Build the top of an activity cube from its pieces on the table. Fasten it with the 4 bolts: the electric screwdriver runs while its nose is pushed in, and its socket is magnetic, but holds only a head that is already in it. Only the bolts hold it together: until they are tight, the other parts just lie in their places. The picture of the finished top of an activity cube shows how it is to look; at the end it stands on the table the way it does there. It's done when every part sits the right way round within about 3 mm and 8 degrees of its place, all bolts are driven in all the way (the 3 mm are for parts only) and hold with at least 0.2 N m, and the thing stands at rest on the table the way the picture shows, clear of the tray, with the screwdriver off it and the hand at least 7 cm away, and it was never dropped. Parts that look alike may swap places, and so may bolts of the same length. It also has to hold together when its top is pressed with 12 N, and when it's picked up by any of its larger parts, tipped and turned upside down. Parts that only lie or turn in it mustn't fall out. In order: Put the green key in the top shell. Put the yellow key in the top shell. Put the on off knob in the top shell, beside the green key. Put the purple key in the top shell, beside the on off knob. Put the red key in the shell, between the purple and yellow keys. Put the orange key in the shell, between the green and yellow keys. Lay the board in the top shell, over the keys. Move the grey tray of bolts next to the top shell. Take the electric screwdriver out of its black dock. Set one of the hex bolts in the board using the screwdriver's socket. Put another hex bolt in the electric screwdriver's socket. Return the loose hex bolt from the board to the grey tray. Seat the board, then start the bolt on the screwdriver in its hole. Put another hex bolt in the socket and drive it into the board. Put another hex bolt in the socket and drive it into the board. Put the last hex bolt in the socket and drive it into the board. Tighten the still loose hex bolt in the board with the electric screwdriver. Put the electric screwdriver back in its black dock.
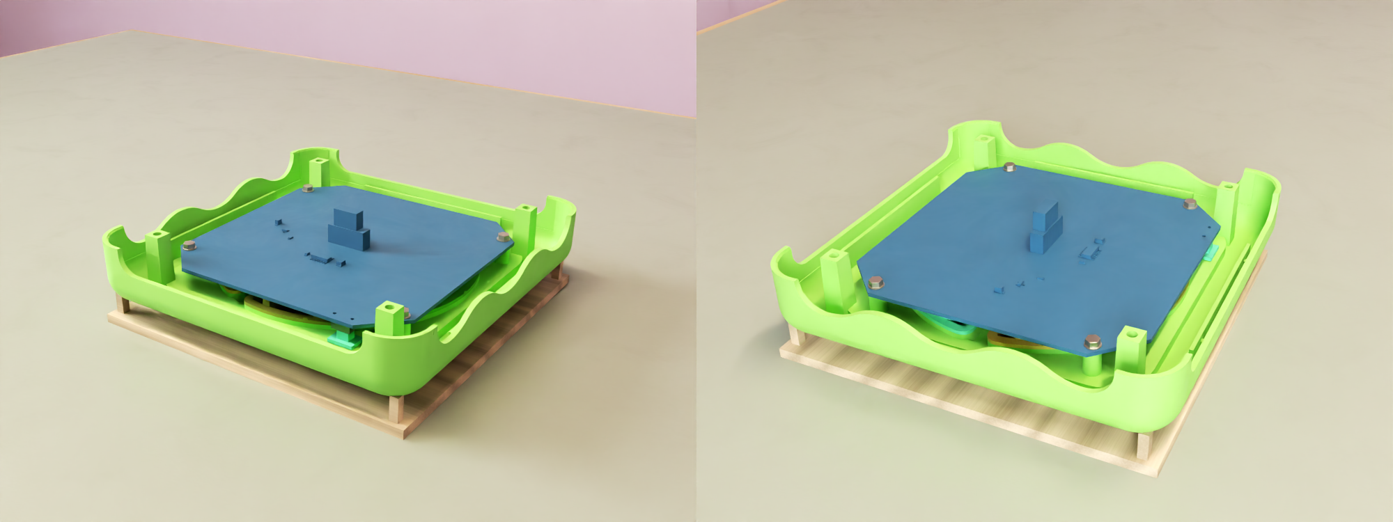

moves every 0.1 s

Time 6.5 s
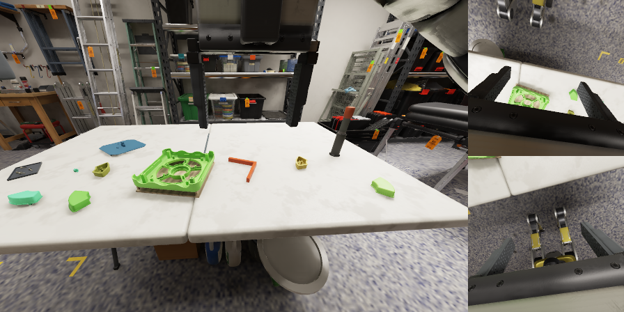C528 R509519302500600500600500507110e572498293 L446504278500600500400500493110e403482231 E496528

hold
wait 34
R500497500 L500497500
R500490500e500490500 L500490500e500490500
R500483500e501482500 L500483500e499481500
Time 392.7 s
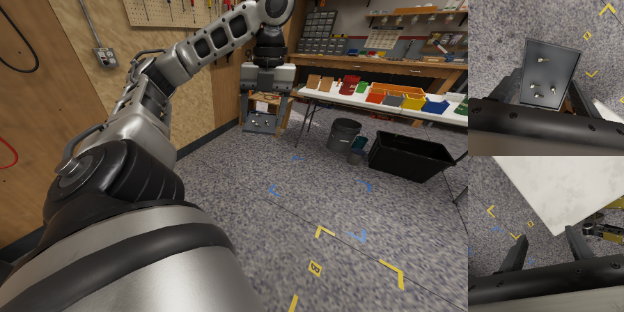C538 R619548227500600499414500450062e608523162 L522548342500600499597500476078e457525346 E557538

R501500490500502500500 L509496497501502500500 B500500552
R501500490500502500500 L509497497501502500500 B500500546
R500500489501503500500 L510497497500503500500 B500500540
R500500488501503500500e496498488 L511497497500503500500 B500500533
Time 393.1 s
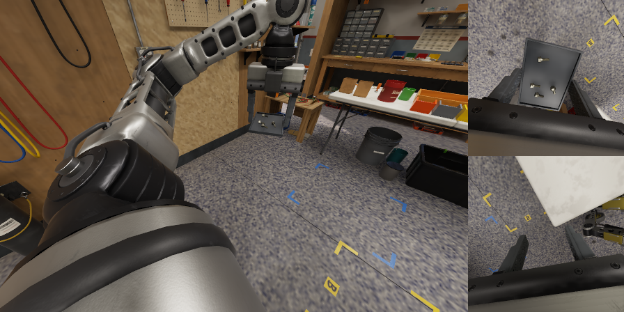C538 R619548223500600500412500453062e607523159 L526548341500600500596500473078e461523347 E557538

R500500487500503500500 L512497496500503500500 B500500527
R500500487500503500500 L513497496500503500500 B500500520
R500500486500503500500 L513497496500503500500 B500500512
R499500485500503500500 L513497495500503500500 B500500505
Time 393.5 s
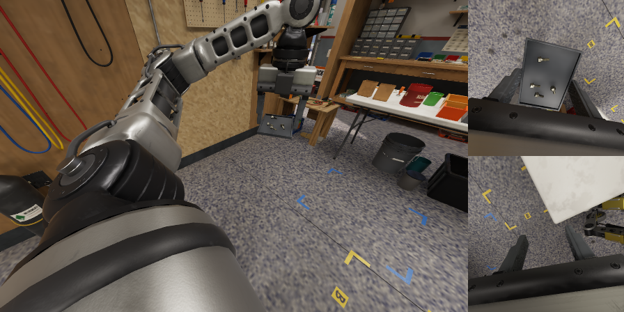C538 R619549217500600500410500457062e605524153 L532549340500600500595500468078e466522347 E557538

R499500486500503500500 L512497495500503500500 B498500501
R499500489500502500500 L510497496500502500500 B493500500
R499499493500501500500 L506496497 B487500500
R498499496500501500500 B482500500
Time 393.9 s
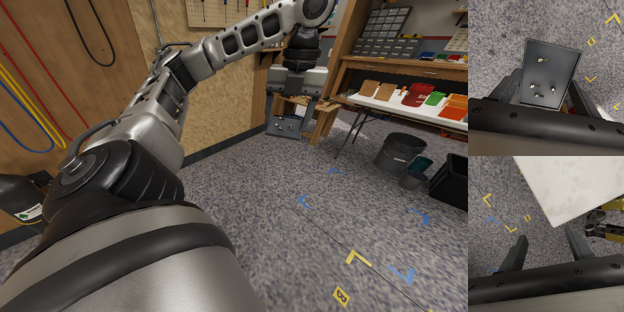C538 R619549213500600500408500460062e603525150 L536549338499600500594501466078e470521348 E557538

B477500500
R500500499 B472500500
B467500500
L499497499 B462500500
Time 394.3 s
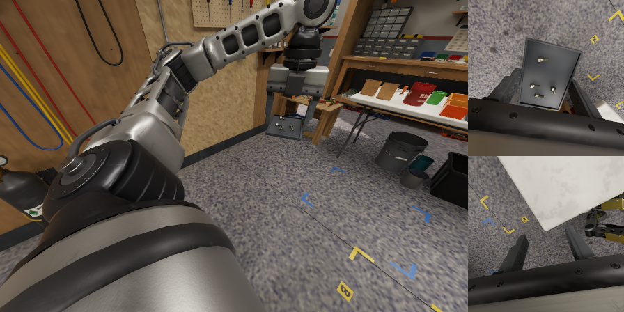C538 R619549213500600500408500461062e603525149 L536549338499600500594500466078e470521348 E557538

B458500500
B454500499
B450500499
B446500500
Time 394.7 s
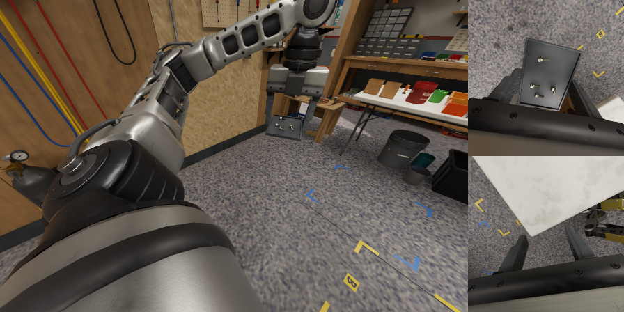C538 R619549213500600500408500461062e603525149 L536549338499600500594500466078e470521348 E557538

B443500500
B439500500
B436500500
B434500500
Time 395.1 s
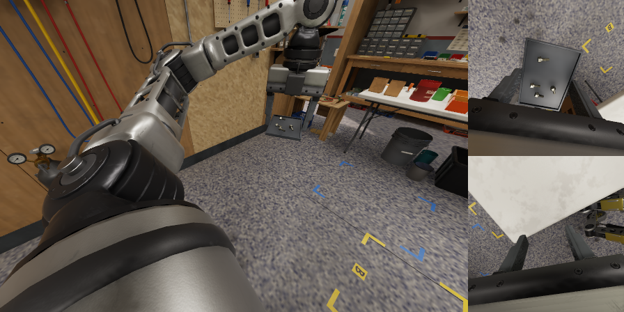C538 R619549213500600500408500461062e603525149 L536549338499600500594500466078e470521348 E557538

B432500500
L500497500500501500500 B430500500
B429500499
B428500499
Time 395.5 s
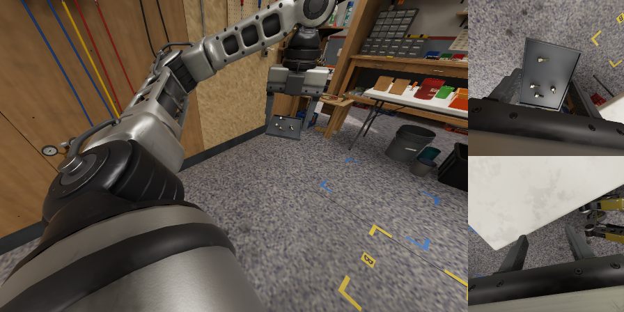C538 R619549213500600500408500461062e603525149 L536549338499600500594500465078e470521348 E557538

B427500500
L500497499 B426500500
B427500500
B428500500
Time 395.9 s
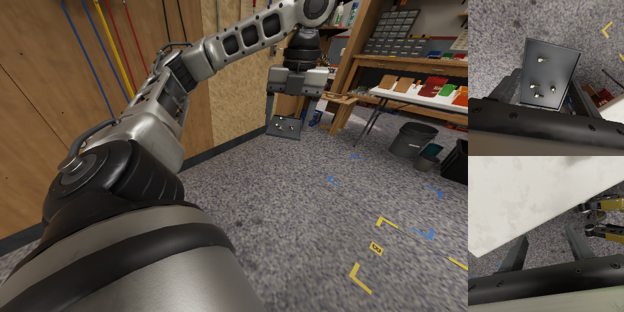C538 R619549213500600500408500461062e603525149 L536549338500600500594500465078e470521348 E557538

B428500500
B429500500
B431500500
B434500499
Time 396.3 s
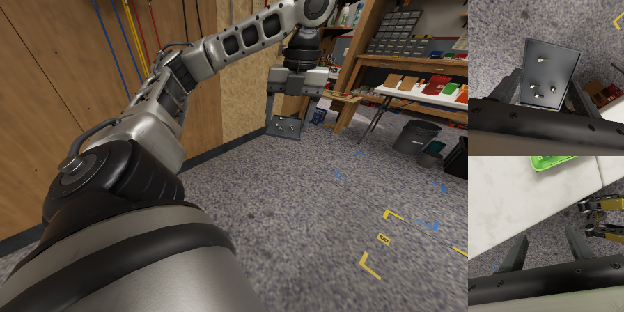C538 R619549213500600500408500461062e603525149 L536549338500600500594500465078e470521348 E557538

L501497500 B436500499
B439500500
B442500500
B445500500
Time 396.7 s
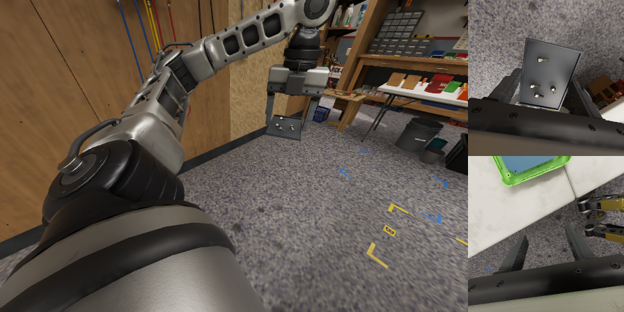C538 R619549213500600500408500461062e603525149 L537549338500600500594500465078e471521348 E557538

B448500500
B453500500
B457500500
L500497500 B461500500
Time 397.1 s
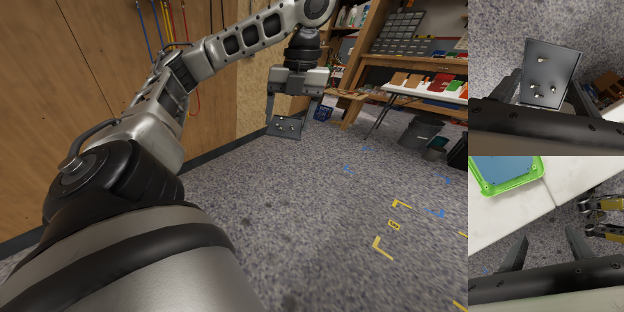C538 R619549213500600500408500461062e603525149 L537549338500600500594500465078e470521348 E557538

B466500500
B471500500
B476500500
B481500499
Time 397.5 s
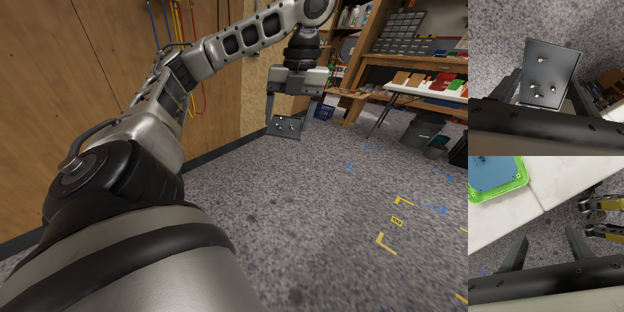C538 R619549213500600500408500461062e603525149 L536549338500600500594500465078e470521348 E557538

B486500499
B492500500
hold
R500500499 L502498500 B500500494
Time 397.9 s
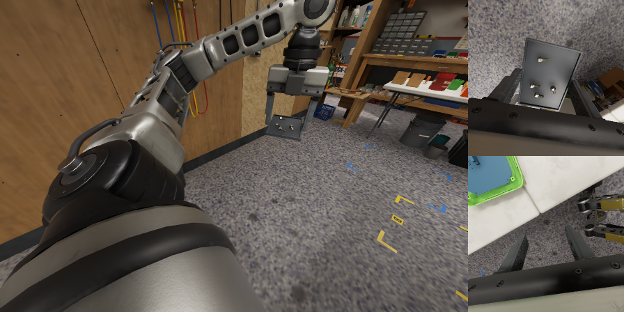C538 R619549213500600500408500461062e603525149 L536549338500600500594500465078e470521348 E557538

R499500493500502500500 L507498498500501500500 B500500482
R498500484500504500500 L514497494500503500500 B499500469
R498500479500504500500 L519496491500505500500 B499500458
R498500478500505500500e489500482 L520496490501505500500 B500500449
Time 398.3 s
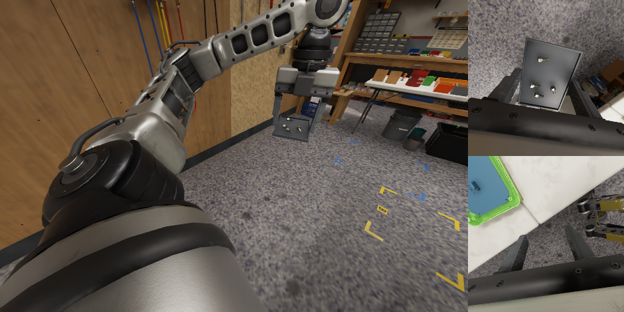C538 R618549207500600499406500465062e601526145 L542549336499600499592500461078e476520348 E557538

R498500480500505500500 L518497491501505500500 B500500440
R497500482500504500500 L516497492500504500500 B500500433
R497500484500503500500e490499486 L514496493500504499500 B500500428
R497499487500503500500 L510497494500503499500 B500500425
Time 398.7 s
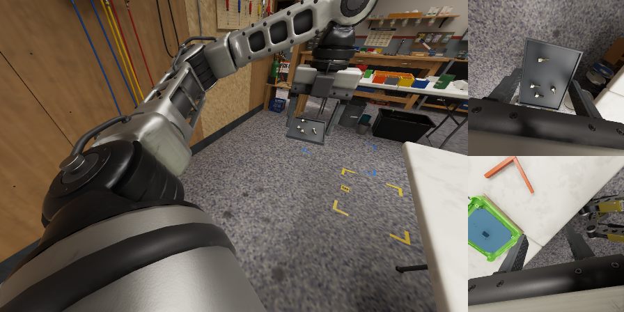C538 R617548199500600499404500471062e596526138 L549548333500600500589500455078e483519347 E557538

R498499492 L506497496 B500500425
R499500496500501500500 L503497498500501500500 B500500427
R500500500 L500497500500500500500 B500500431
R500500504500499500500 L496497501500499500500 B500500436
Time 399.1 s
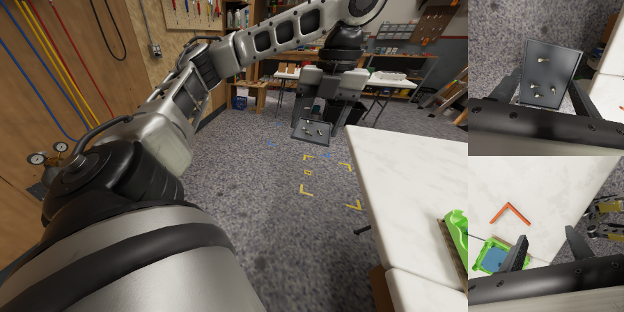C538 R616548197500600500404500473062e595526136 L551549332500600500588500453078e485519347 E557538

R501500508500498500500 L491497503500498500500 B500500444
R502500512500497500500 L488497505500497500500 B500500454
R502500515500496500500 L485497507500496500500 B500500465
R503500518500496500500e511500516 L483497508500496500500 B500500476
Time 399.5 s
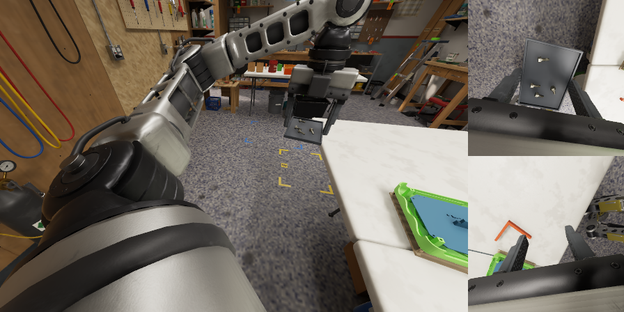C538 R617548202500600500405500468062e597525140 L546549334499600500590501457078e480520347 E557538

R503499520500495500500 L480497508500495500500 B500500488
R502500521500495500500 L479497508500495500500
R501500519500496500500 L482497507500496500500
R501500512500497500500 L488497504500497500500
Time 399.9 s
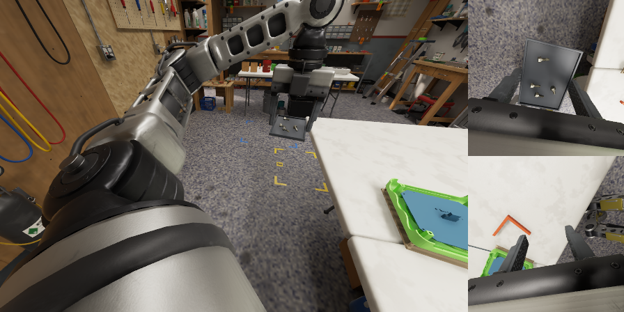C538 R618548211500600500408500462062e602524148 L538549338500600500593500464078e472522348 E557538

R501500505 L495497501
Re502503503 L498497499
R500500500
hold
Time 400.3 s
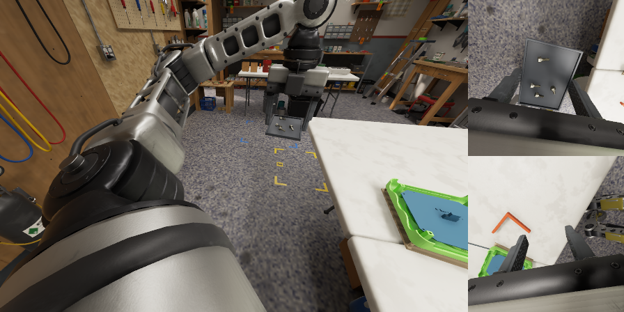C538 R619549213500600500408500461062e603525149 L536549338500600500594500465078e470522348 E557538

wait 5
E498500
E485500
E462500
E433500
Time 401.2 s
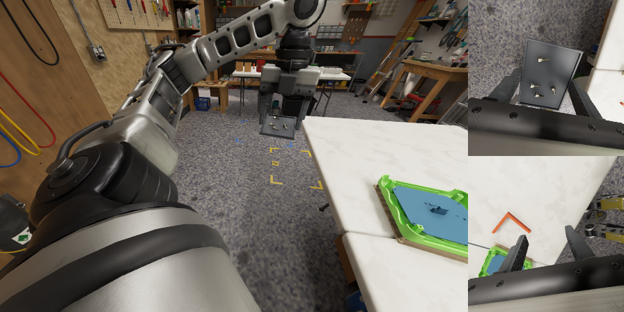C538 R619548219500600500410500456062e607525155 L530549340500600500595500470078e464522346 E554538

E403500
E377500
E357500
E344500
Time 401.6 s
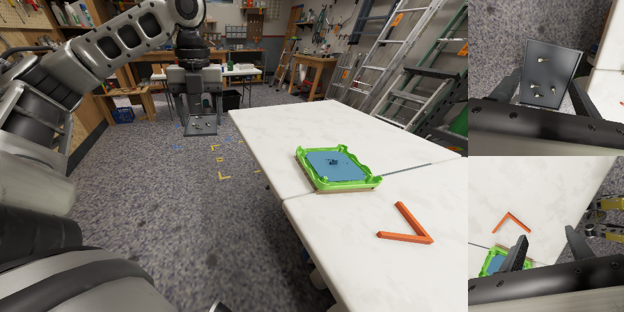C538 R610548274500600500442500419062e629525212 L474549339500600500598500518078e413522313 E526538

E338500
E341500
E351500
E368500
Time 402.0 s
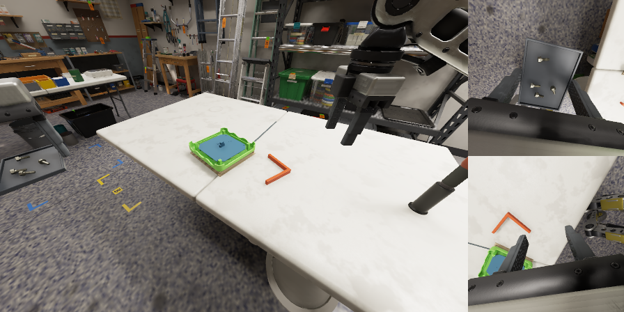C538 R555548331500600500508500400062e610525296 L409549293500600500563500577078e379522234 E486538

E392500
E421500
E453500
hold
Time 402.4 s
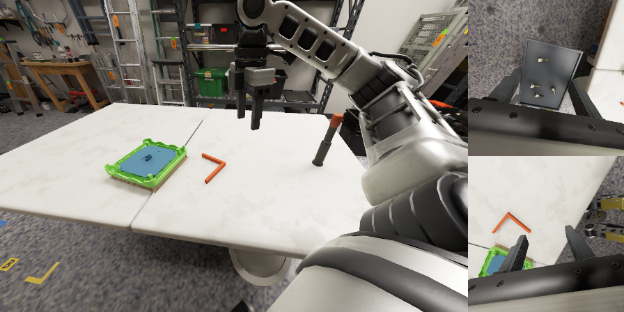C538 R510548342500600500546500411062e574525331 L391549251500600500528500596078e386522185 E463538

hold
hold
hold
hold
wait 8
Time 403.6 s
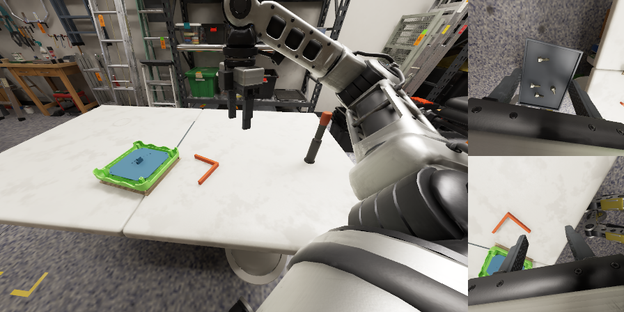C538 R507548342500600500548500412062e571525333 L390549248500600500525500597078e388522181 E461538

R503500504500501500500
R509500512500502500500e507497497
R517500522500504500500e513494494
R524498531500506500500e515494492
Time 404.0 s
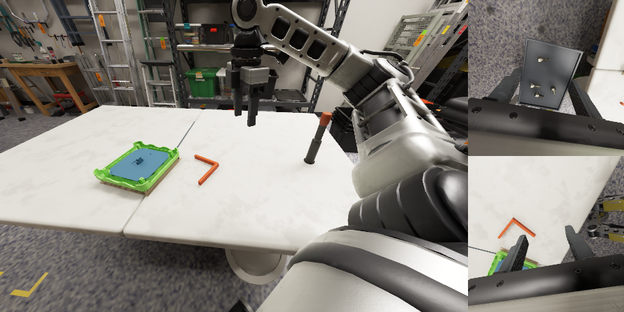C538 R512549349501600500544500410062e574524332 L390549248500600500526500597078e388522181 E461538

R528498537500507500500
R530498540500508500500
R530499540500508500505
R530499539501508500500
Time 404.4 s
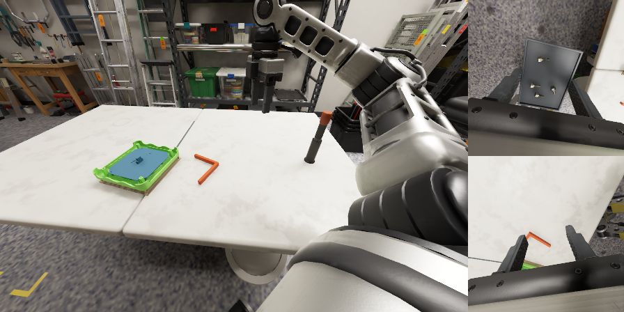C538 R525547367500600499533499406067e578523330 L390548248500600500526500597078e388522181 E461538

R531499538501508500500
R534499537501508500497
R537501534501508500500e502497499
R541502528500508500500
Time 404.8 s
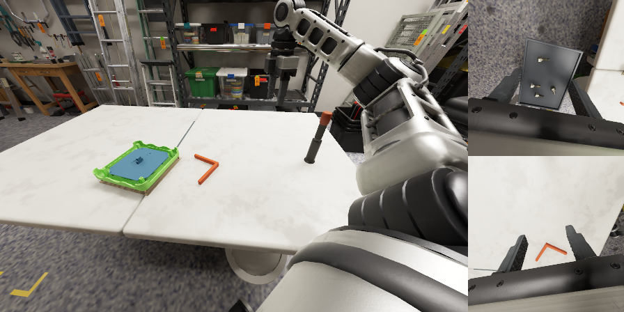C538 R540548382500600499521499402064e579524330 L390549248500600500526500597078e388522181 E461538

R544504522501508500500
R547506515501508499500
R549507510501508499500
R550508507500508500500
